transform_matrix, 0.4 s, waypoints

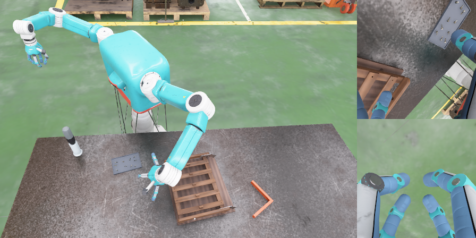R 443 -320 271, 1 -1 -100, 92 -39 1, 26, tips 0 -20 123, 20 0 123, 0 20 123, -20 0 123. L 257 588 157, 5 -53 -85, 87 -39 29, 100, tips 0 57 123, 96 0 108, 0 -57 123, -92 0 112. Base. Camera 477 1020 1105, -41 -51 -76, -81 58 4
right matrix: 0.386 0.923 0.005 0.443 0.923 -0.386 -0.006 -0.320 -0.003 0.007 -1.000 0.271; gripper: 0.026; thumb: 0.000 -0.020 0.123; index: 0.020 0.000 0.123; middle: 0.000 0.020 0.123; ring: -0.020 0.000 0.123
left matrix: 0.486 0.873 0.049 0.257 0.755 -0.392 -0.525 0.588 -0.439 0.292 -0.849 0.157; gripper: 0.100; thumb: 0.000 0.057 0.123; index: 0.096 0.000 0.108; middle: 0.000 -0.057 0.123; ring: -0.092 0.000 0.112
base: 0.000 0.000 0.000

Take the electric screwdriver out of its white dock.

right gripper: 0.027
left matrix: 0.571 0.818 0.075 0.341 0.514 -0.285 -0.809 0.451 -0.640 0.500 -0.583 0.166; gripper: 0.101; ring: -0.096 0.000 0.108
